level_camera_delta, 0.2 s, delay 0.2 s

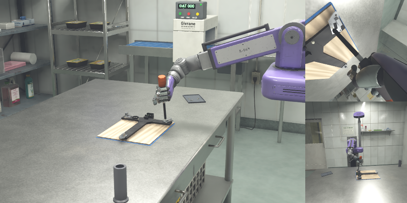R -13 514 1785, -94 24 -25, 34 49 -80, 0, tips 36 65 102, 19 32 74, 5 29 74, -8 26 70, -20 27 70. Base. Camera 652, 0 28 96, 100 1 0

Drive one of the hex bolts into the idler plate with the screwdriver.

R508490522480500508500t499503498i501499496m500500499r499503484l503500483
